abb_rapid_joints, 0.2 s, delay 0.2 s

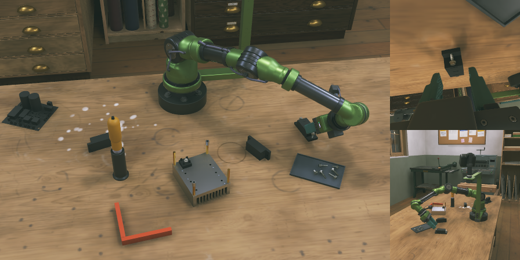R joints -32 70 38 48 -52 126 1, 268 390 60, -65 -16 -75, 23 -97 1, 45. Camera 1372 -139 1070, -74 10 -66, 13 99 0
MoveAbsJ [-31.9,69.9,37.7,47.8,-52.4,125.9,0.7], vmax, fine, tool0;
g_MoveTo 45.3;

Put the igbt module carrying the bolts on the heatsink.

MoveAbsJ [-27.1,56.6,41.4,71.8,-44.1,96.4,21.9], vmax, fine, tool0;
g_MoveTo 47.7;
